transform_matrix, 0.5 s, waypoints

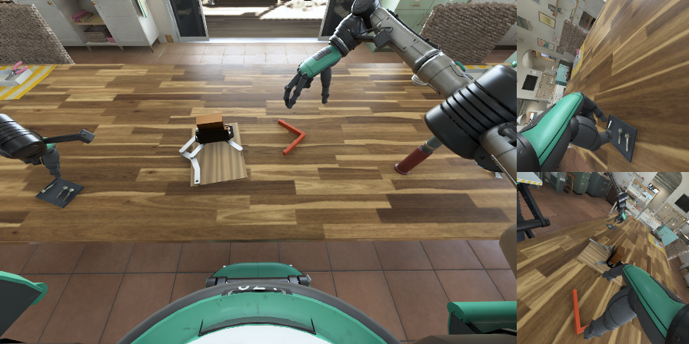R 596 -154 189, -11 1 -99, -18 98 3, 96, tips 15 -10 124, 23 103 125, 7 104 125, -10 40 66, -21 39 60. L 423 581 92, -23 35 -91, -81 -59 -2, 8, tips 15 -30 125, 16 -63 126, 6 -44 75, -10 -41 66, -22 -40 59. Base. Head -1 49. Camera 136 -1 508, 55 -1 -84, -1 -100 0
right matrix: -0.978 -0.178 -0.108 0.596 -0.180 0.983 0.015 -0.154 0.103 0.034 -0.994 0.189; gripper: 0.096; thumb: 0.015 -0.010 0.124; index: 0.023 0.103 0.125; middle: 0.007 0.104 0.125; ring: -0.010 0.040 0.066; little: -0.021 0.039 0.060
left matrix: 0.537 -0.811 -0.233 0.423 -0.729 -0.585 0.354 0.581 -0.424 -0.020 -0.906 0.092; gripper: 0.008; thumb: 0.015 -0.030 0.125; index: 0.016 -0.063 0.126; middle: 0.006 -0.044 0.075; ring: -0.010 -0.041 0.066; little: -0.022 -0.040 0.059
base: 0.000 0.000 0.000
head: -0.013 0.854

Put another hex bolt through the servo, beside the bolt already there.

right matrix: -0.978 -0.178 -0.108 0.596 -0.181 0.983 0.015 -0.154 0.104 0.035 -0.994 0.189; thumb: 0.015 -0.011 0.123; index: 0.023 0.105 0.125; middle: 0.006 0.105 0.125; ring: -0.010 0.040 0.065
left matrix: 0.572 -0.726 -0.382 0.402 -0.596 -0.688 0.414 0.621 -0.563 -0.009 -0.826 0.044; little: -0.021 -0.040 0.059
